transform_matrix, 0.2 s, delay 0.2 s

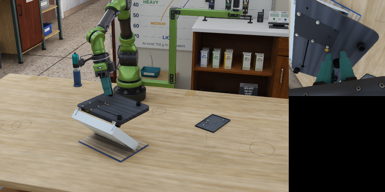R 426 45 212, 10 23 -97, -98 -15 -13, 17. Camera 1824 575 840, -88 -24 -40, -26 97 -1
matrix: 0.176 -0.980 0.095 0.426 -0.962 -0.151 0.225 0.045 -0.207 -0.132 -0.970 0.212; gripper: 0.017

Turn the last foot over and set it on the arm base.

matrix: -0.285 -0.943 0.171 0.432 -0.868 0.330 0.371 0.034 -0.406 -0.042 -0.913 0.216; gripper: 0.000
